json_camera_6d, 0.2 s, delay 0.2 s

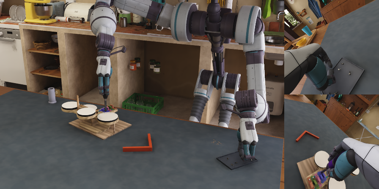R -184 -22 1680, -1 92 38, -11 38 -92, 25, tips 21 35 153, 33 79 154, 9 81 154. L 424 268 1393, -4 94 34, -4 -34 94, 0, tips 24 -45 133, 27 -72 135, 8 -54 93. Base. Camera 1547, 0 -93 -37
{"right": {"position": [-0.184, -0.022, 1.680], "rotation": [0.994, 0.053, -0.092, -0.105, 0.379, -0.919], "gripper": 0.025, "thumb": [0.021, 0.035, 0.153], "index": [0.033, 0.079, 0.154], "middle": [0.009, 0.081, 0.154]}, "left": {"position": [0.424, 0.268, 1.393], "rotation": [-0.998, -0.023, -0.051, -0.040, -0.340, 0.940], "gripper": 0.000, "thumb": [0.024, -0.045, 0.133], "index": [0.027, -0.072, 0.135], "middle": [0.008, -0.054, 0.093]}, "base": [0.000, 0.000, 0.000]}

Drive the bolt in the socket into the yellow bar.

{"right": {"position": [-0.186, -0.021, 1.679], "rotation": [0.994, 0.053, -0.092, -0.106, 0.381, -0.918], "gripper": 0.010, "thumb": [0.022, 0.058, 0.146], "index": [0.032, 0.067, 0.150], "middle": [0.008, 0.069, 0.149]}, "left": {"position": [0.424, 0.268, 1.393], "rotation": [-0.998, -0.022, -0.051, -0.040, -0.340, 0.940], "gripper": 0.000, "thumb": [0.024, -0.045, 0.133], "index": [0.027, -0.071, 0.135], "middle": [0.009, -0.055, 0.093]}, "base": [0.000, 0.000, 0.000]}
